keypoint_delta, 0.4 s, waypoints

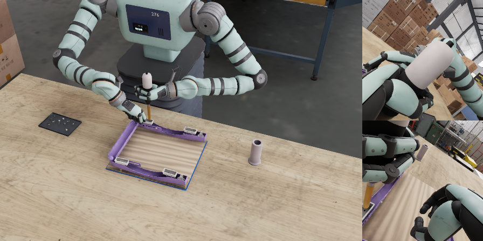R -157 1013 1198, 10 98 20, 87 1 -50, 2, tips 15 29 91, 15 50 92, 5 36 62. L -166 930 1295, -93 -2 37, 37 -4 93, 0, tips 13 -32 102, 17 -37 103, 3 -36 101. Base. Camera 1132, 0 64 77, 100 -1 0

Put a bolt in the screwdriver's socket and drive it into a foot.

R500500500504500498496500503t500500500i500500500m500500500 L500505500499502499499502499t507484494i497522485m500501500
